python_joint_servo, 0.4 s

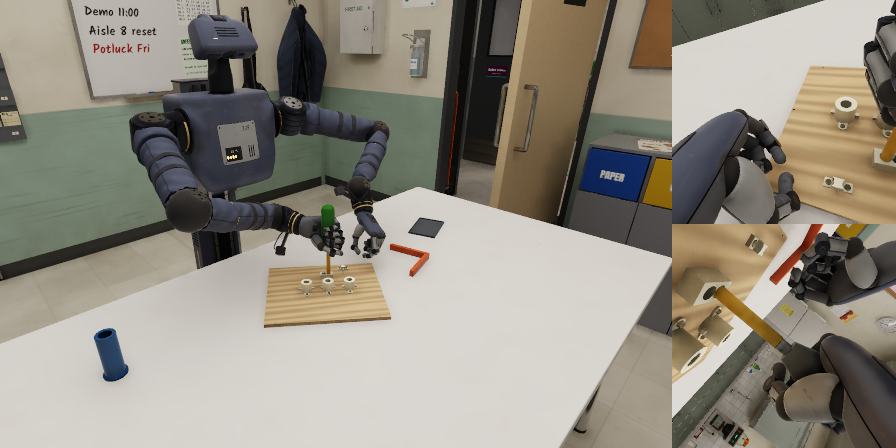R joints 72 14 -118 114 -23 -84 16, 503 41 129, 97 -24 -8, 22 96 -15, 0, tips 36 63 103, 20 34 72, 5 33 72, -9 28 68, -21 28 68. L joints 60 65 -94 122 24 -38 94, 461 170 41, 0 -42 -91, -100 0 0, 3, tips 18 -34 107, 18 -60 108, 6 -44 74, -10 -40 66, -22 -39 59. Torso joints 661. Camera 1186 -617 624, -66 63 -41, 69 73 0
right.servo_j([1.265, 0.240, -2.065, 1.990, -0.409, -1.466, 0.281])
right.gripper.move(0.000)
right.move_thumb(0.036, 0.063, 0.103)
right.move_index(0.020, 0.034, 0.072)
right.move_middle(0.005, 0.033, 0.072)
right.move_ring(-0.009, 0.028, 0.068)
right.move_little(-0.021, 0.028, 0.068)
left.servo_j([1.044, 1.132, -1.643, 2.126, 0.417, -0.665, 1.637])
left.gripper.move(0.003)
left.move_thumb(0.018, -0.034, 0.107)
left.move_index(0.018, -0.060, 0.108)
left.move_middle(0.006, -0.044, 0.074)
left.move_ring(-0.010, -0.040, 0.066)
left.move_little(-0.022, -0.039, 0.059)
torso.move(0.661)

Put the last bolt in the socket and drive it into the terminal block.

right.servo_j([1.260, 0.236, -2.071, 1.982, -0.414, -1.473, 0.279])
right.move_thumb(0.034, 0.065, 0.101)
right.move_index(0.021, 0.044, 0.057)
right.move_middle(0.005, 0.043, 0.056)
right.move_ring(-0.010, 0.040, 0.050)
right.move_little(-0.022, 0.039, 0.047)
left.servo_j([1.046, 1.131, -1.643, 2.124, 0.420, -0.664, 1.635])
left.move_middle(0.006, -0.044, 0.075)
left.move_ring(-0.010, -0.039, 0.065)
left.move_little(-0.022, -0.040, 0.060)
